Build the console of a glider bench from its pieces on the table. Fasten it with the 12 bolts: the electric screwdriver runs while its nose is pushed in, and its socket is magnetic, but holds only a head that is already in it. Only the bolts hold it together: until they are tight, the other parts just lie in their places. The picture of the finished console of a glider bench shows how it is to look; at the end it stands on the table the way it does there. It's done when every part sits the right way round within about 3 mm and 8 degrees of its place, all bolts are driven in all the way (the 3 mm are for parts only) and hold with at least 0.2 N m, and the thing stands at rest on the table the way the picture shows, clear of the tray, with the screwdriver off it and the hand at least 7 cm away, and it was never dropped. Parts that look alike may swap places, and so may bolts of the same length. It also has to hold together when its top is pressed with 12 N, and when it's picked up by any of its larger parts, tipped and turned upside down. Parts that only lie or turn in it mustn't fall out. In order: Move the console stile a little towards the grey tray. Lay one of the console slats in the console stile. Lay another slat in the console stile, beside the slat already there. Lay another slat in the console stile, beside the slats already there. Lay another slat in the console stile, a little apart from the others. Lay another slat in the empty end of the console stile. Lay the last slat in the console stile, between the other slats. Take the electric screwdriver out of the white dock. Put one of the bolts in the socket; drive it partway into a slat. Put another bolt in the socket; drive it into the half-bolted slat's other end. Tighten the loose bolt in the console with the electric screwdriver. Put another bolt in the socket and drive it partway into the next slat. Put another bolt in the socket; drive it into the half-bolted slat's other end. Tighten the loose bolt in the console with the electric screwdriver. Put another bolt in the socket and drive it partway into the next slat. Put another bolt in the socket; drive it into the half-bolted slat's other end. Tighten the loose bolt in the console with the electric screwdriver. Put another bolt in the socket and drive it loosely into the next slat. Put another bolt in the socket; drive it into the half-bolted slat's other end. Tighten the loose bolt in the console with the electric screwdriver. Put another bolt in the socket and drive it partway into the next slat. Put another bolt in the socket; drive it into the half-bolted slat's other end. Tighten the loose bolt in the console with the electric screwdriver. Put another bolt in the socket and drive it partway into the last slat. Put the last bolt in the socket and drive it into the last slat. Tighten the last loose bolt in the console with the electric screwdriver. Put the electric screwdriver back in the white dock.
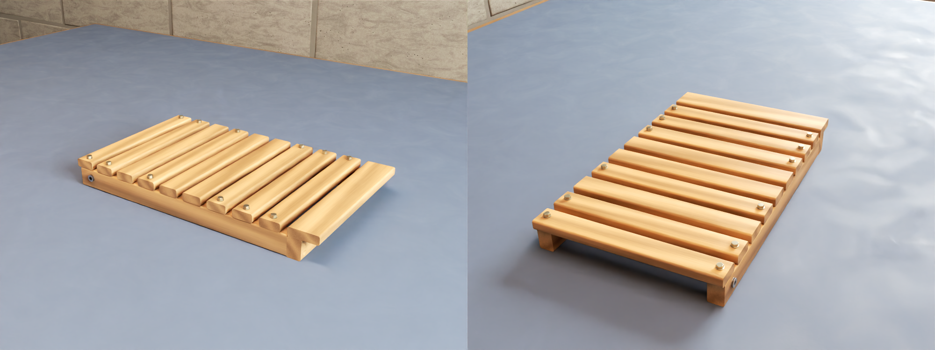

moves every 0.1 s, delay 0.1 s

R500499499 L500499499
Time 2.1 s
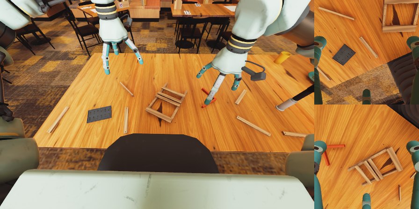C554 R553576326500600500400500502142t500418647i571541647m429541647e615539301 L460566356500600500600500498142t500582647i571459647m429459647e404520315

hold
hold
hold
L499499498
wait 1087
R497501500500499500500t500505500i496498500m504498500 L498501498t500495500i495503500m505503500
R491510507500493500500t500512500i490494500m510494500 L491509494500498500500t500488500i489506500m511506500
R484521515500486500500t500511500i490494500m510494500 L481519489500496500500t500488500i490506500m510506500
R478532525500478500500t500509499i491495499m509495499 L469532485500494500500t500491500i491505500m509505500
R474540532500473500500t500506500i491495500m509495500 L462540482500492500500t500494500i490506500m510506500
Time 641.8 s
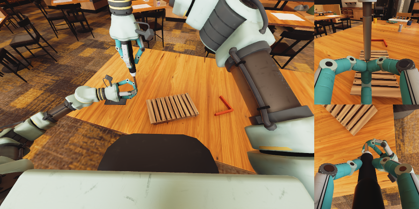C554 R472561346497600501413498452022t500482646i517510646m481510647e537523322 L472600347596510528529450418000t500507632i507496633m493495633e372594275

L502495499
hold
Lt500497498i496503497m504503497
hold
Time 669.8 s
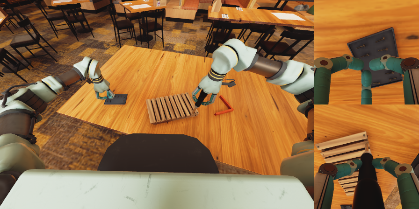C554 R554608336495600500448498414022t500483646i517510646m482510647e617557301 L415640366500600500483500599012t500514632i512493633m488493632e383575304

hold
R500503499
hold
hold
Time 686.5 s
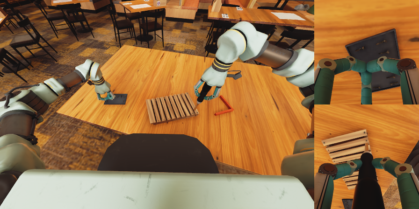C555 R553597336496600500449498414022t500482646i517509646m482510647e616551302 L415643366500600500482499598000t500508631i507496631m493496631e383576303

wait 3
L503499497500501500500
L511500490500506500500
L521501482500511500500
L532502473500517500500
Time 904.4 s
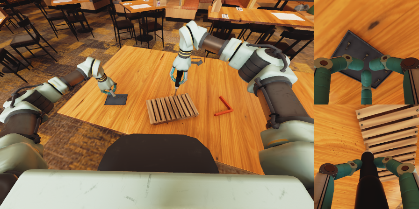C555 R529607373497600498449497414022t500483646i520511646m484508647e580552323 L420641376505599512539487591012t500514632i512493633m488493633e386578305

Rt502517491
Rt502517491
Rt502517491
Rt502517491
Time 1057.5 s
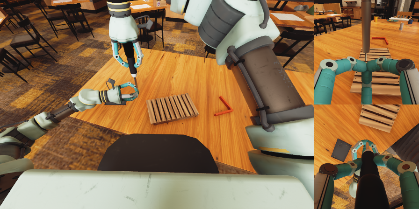C554 R471563347498600498498498400022t500483646i523509646m487509646e535520320 L473605347595510528530450418000t500507633i506496633m493496632e372594276

Rt502517491
Rt502517491
Rt502517491
Rt502517491
Rt502517491
Rt502517491
Rt502517491
Rt502516491
Rt502516491
Rt502517491
Rt502517491
Rt502517491
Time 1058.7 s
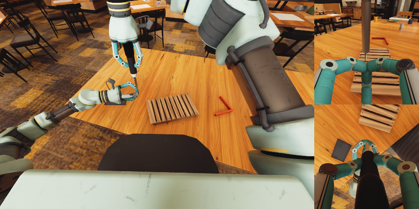C554 R471563347498600498498498400022t500483646i523509646m487509646e535520320 L473605347595510528530450418000t500507633i506496633m493496632e372594276

Rt502516491
Rt502516491
Rt502517491
Rt502517491
Rt502516491
Rt502516491
Rt502516491
Rt502517491
Rt502517491
Rt502516491
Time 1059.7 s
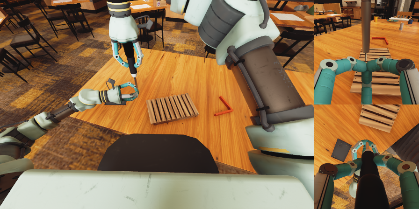C554 R471563347498600498498498400022t500483646i523509646m487509646e535520320 L473605347595510528530450418000t500507633i506496633m493496632e372594276

Rt502516491
Rt502516492
Rt502516492
Rt502516491
Rt502517491
Rt502517491
Rt502516491
Rt502516491
Rt502516491
Rt502516492
Rt502516492
Rt502516492
Rt502517491
Rt502517491
Rt502516491
Rt502516492
Rt502516492
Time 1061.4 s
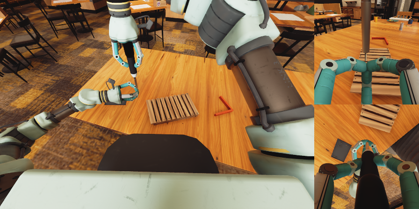C554 R471563347498600498498498400022t500483646i523509646m487509646e535520320 L473605347595510528530450418000t500507633i506496633m493496632e372594276

Rt502517492
Rt502517491
Rt502517491
Rt502516491
Rt502516491
Rt502516491
Rt502516491
Rt502516491
Rt502516492
Rt502516492
Rt502516492
Rt502516491
Rt502516491
Rt502516491
Rt502516492
Rt502516492
Rt502516492
Rt502516492
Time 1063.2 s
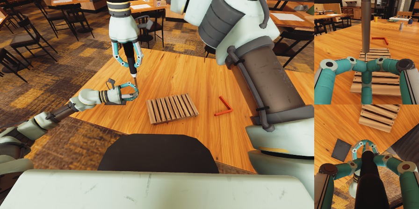C554 R471563347498600498498498400022t500483646i523509646m487509646e535520320 L473605347595510528530450418000t500507633i506496633m493496632e372594276

Rt502516492
Rt502516491
Rt502516491
Rt502516492
Rt502516492
Rt502516492
Rt502516492
Rt502516492
Rt502516492
Rt502516491
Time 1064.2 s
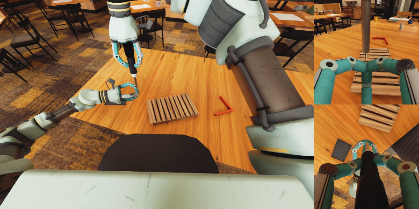C554 R471563347498600498498498400022t500483646i523509646m487509646e535520320 L473605347595510528530450418000t500507633i506496633m493496632e372594276

Rt502516491
Rt502516492
Rt502516492
Rt502516492
Rt502516492
Rt502516492
Rt502516492
Rt502516492
Rt502516492
Rt502516492
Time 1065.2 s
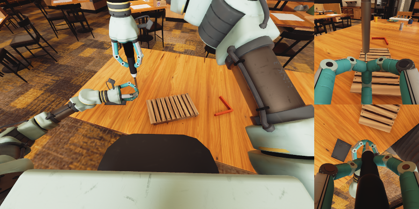C554 R471563347498600498498498400022t500483646i523509646m487509646e535520320 L473605347595510528530450418000t500507633i506496633m493496632e372594276

Rt502516492
Rt502516492
Rt502516492
Rt502516492
Rt502516492
R503498499500501500500t502516492 L499499498
R511497504500504500500t502516492 L489503496t500500499i500501499m500500499
R520498510500508500500t502516492 L478508495499499502500t500504500i504499500m497498500
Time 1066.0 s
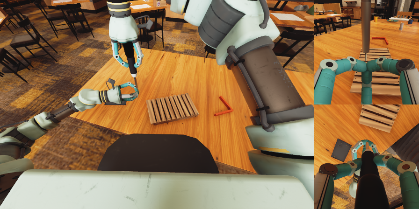C554 R472563348498600498498498400022t500483646i523509646m487509646e536520320 L473605347595510528530450418000t500507633i506496633m493496632e372594276

R530503516500512500500t502516492 L472512501495496511500t500506500i506497500m495497500
R536509520500515500500t502516492 L471513510490493521500
R540514522500516500500t502516492 L471513518487490529500t500503500i503498500
R541516522500516500500t502516492 L471515523485488533500
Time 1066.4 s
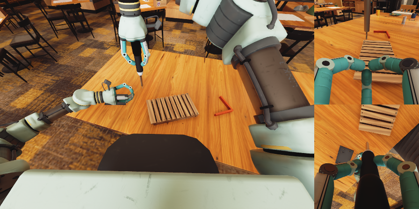C554 R481565353498600498484498401022t500483646i523509646m487509646e545522323 L464610349591526531540450423010t500513633i511493633m489493632e367583276

R540516522500516500500t502516492 L472517524485487535500
R540519522500517500500t502516492 L472518525484485534500
R543523524500519500500t502516492 L473519526483483532500
R542529523500518500500t502516492 L474519525481476525500
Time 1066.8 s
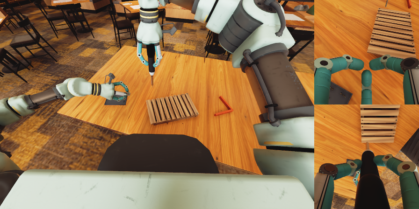C554 R495572363498600499463498407022t500483646i523509646m487509646e555527324 L453619358566567535571460442012t500514633i512493633m488493632e367568286

R537533520500516500500t502516492 L478518521479467515500
R526536513500511500500t502516492 L482517517479460507500
R515537507t502516492 L484517514480457503500
R508538501t502516492 L485517514480456501500
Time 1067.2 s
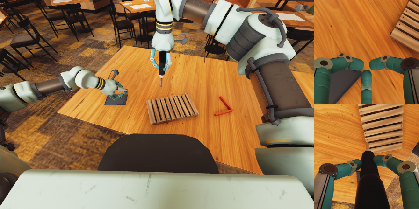C555 R505585368497600499449498414022t500483646i523509646m487509646e562536326 L445626365541583538591461485012t500514633i512493633m488493632e371566293

R504539499t502516492e505533504 L485518514480456501500
R503537499t502516492 L486518515480456501500e523507525
R501531498t502516492 L486517514480456501500
R500525498t502516492 L486518514480456501500
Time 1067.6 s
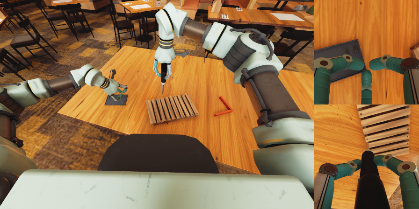C555 R506597369497600499449498414022t500483646i523509646m487509646e564547327 L439633369525591534587464533012t500514633i512493633m488493632e378568300

R499517498t502516492 L485516515480456501500
R500509498t502516492 L486515515481458501500
Rt502516492 L487515514482460501500
Rt502516492 L491511510487470501500
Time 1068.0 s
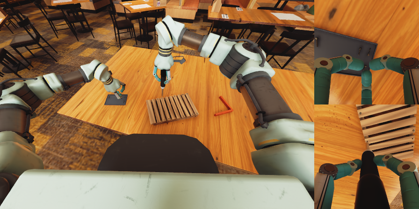C555 R506603368498600499449498414022t500483646i523509646m487509646e564550327 L433639375509598518554480582012t500514633i512493633m488493632e386569308

R501498499t502516492i471486482 L495506505492482501500
Rt502516492
Rt502516492
Rt502516492
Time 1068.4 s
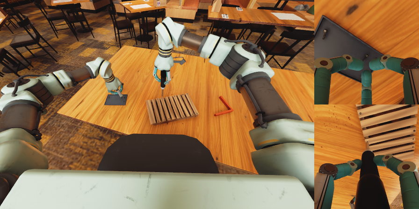C555 R506603368497600499449498414022t500483646i523509646m487509646e564550327 L432641376506599512540486590012t500514633i512493633m488493632e390570310

Rt502516492 L501498499
Rt502516492
Rt502516492
Rt502516492
Rt502516492
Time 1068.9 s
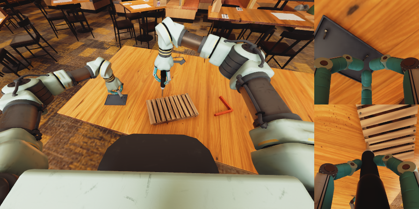C555 R506603369497600499449498414022t500483646i523509646m487509646e564550327 L432641376506599512541486590012t500514633i512493633m488493632e390570310

Rt502516492
Rt502516492
Rt502516492
Rt502516492
Rt502516492
Rt502516492
Rt502516492
Rt502516492
Rt502516492
Rt502516492
Rt502516492
Rt502516492
Rt502516492
Rt502516492
Rt502516492
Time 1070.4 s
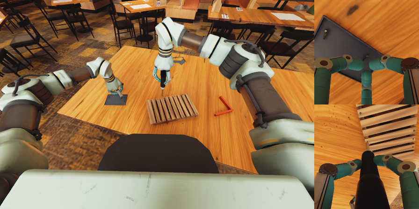C555 R506603369497600499449498414022t500483646i523509646m487509646e564550327 L432641376506599512541486590012t500514633i512493633m488493632e390570310

Rt502516492
Rt502516491
Rt502516491
Rt502516492
Rt502516492
Rt502516492
Rt502516492
Rt502516492
Rt502516492
Rt502516491
Rt502516491
Rt502516492
Rt502516492
Rt502516492
Rt502516492
Rt502516491
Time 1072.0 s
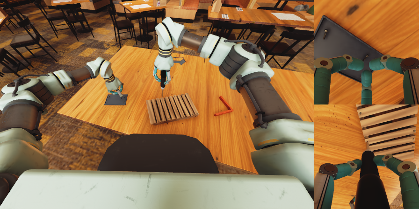C555 R506603368497600499449498414022t500483646i523509646m487509646e564550327 L432641376506599512541486590012t500514633i512493633m488493632e390570310

Rt502516491
R501498498t502516492
R500499497t502516492
R500500496t502516492
R500500497t502516491
R500500497t502516491
R501501498t502516492
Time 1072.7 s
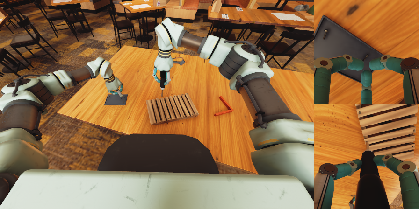C555 R505604368498600499449498414022t500483646i523509646m487509646e564551327 L432641376506599512541486590012t500514633i512493633m488493632e390570310

R501502498t502516492
R501502498t502516492
R501503498t502516491
R501503498t502516492
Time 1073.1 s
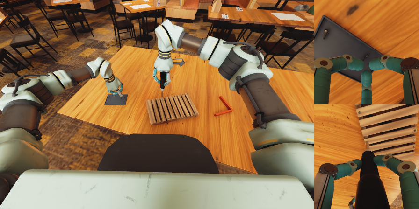C555 R505605368497600499449498414022t500483646i523509646m487509646e564552327 L432641376506599513541486590012t500514633i512493633m488493632e390570310

R501504497t502516492
Rt502516492
Rt502516492
Rt502517491
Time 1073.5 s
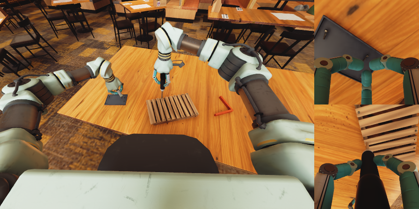C555 R505607368498600499449498414022t500483646i523509646m487509646e564553327 L432641376506599512541486590012t500514633i512493633m488493632e390570310

Rt502516491
Rt502516491
Rt502516492
Rt502517492
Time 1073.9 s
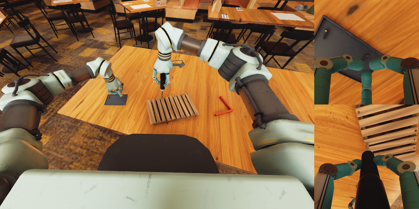C555 R505607367497600499449498414022t500483646i523509646m487509646e564553327 L432641376506599512541486590012t500514633i512493633m488493632e390570310

Rt502517492
Rt502517491i470486482
Rt502517491
Rt502517491
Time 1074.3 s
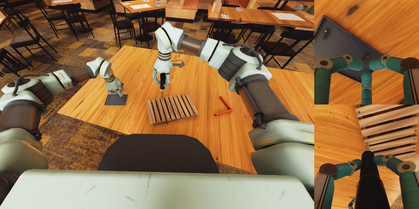C555 R505607367497600499449498414022t500483646i523509646m487509646e564553327 L432641376506599512541486590012t500514633i512493633m488493632e390570310

Rt502517491
Rt502517491
Rt502517491
R501498499t502517491
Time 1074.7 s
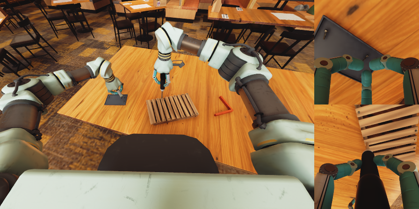C555 R505607367497600499449498414022t500483646i523509646m487509646e564553327 L432641376506599512541486590012t500514633i512493633m488493632e390570310

R502497501t502517491
R503497502t502517491
R503497501t502516491
Rt502517491
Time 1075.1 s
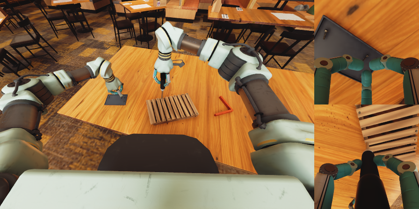C555 R506607368497600499449498414022t500483646i523509646m487509646e564552327 L432641376506599512541486590012t500514633i512493633m488493632e390570310

Rt502516491
R501498498t502516491
Rt502516491
Rt502516491
Rt502516492m523489485
Rt502516492
Rt502516492
Rt502517491
Rt502517491
Rt502516491
Rt502516491
Rt502516491
Rt502516492
Rt502516492
Rt502516492
R501497499t502517491
Rt502517491
R501498499t502516491
R501499499t502516491
R502501499t502516492
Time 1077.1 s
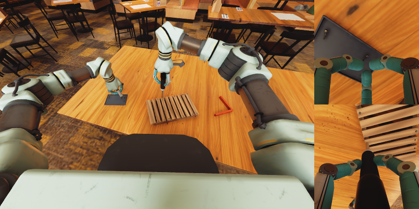C555 R506607368497600499449498414022t500483646i523509646m487509646e564553327 L432641376506599512541486590012t500514633i512493633m488493632e390570310

R502501498t502516492
R502501498t502516492
Rt502516491
Rt502516491
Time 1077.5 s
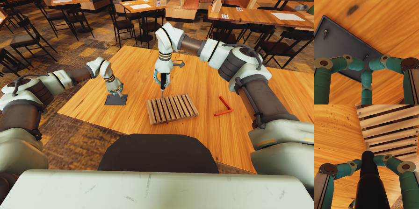C555 R506607368497600499449498414022t500483646i523509646m487509646e564553327 L432641376506599512541486590012t500514633i512493633m488493632e390570310

Rt502516492
Rt502516492
Rt502516492
Rt502516492
Rt502516492
Rt502516492
Rt502516492
Rt502516492
Rt502516492
Rt502516492
Rt502516492
Rt502516492
Rt502516492
R500499498t502516492
Rt502516492
R499499497t502516491m523488484
R499499497t502517491i470487482
R498499497t502517492
Rt502517492m523489485
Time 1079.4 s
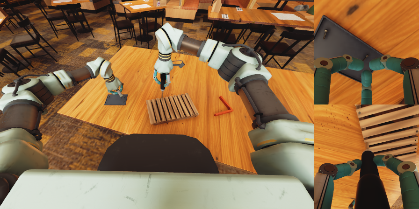C555 R505608368498600499449498414022t500483646i523509646m487508646e564553327 L432641376506599512541486590012t500514633i512493633m488493632e390570310

Rt502517492
Rt502517491
Rt502517491
Rt502517491
Rt502517491
Rt502517492
Rt502517492
Rt502517491
Rt502517491
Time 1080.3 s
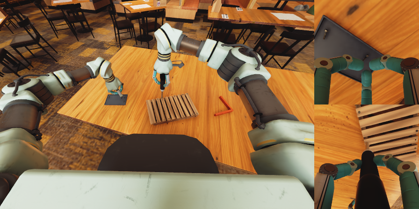C555 R505608368498600499449498414022t500483646i523509646m487508646e564553327 L432641376506599512541486590012t500514633i512493633m488493632e390570310

Rt502517491
Rt502517491
Rt502517491
Rt502517491
Rt502517491
R502499499t502517491
R503500499t502517491
R503501499t502517491
R503503499t502517491i470486482
R502504499t502517491
R502504499t502517491
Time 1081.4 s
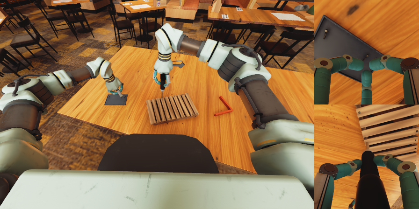C555 R506608368498600499449498414022t500483646i523509646m487509646e564553327 L432641376506599513541486590012t500514633i512493633m488493632e390570311

R502504499t502517491
R502504499t502517491
Rt502517491
Rt502517491
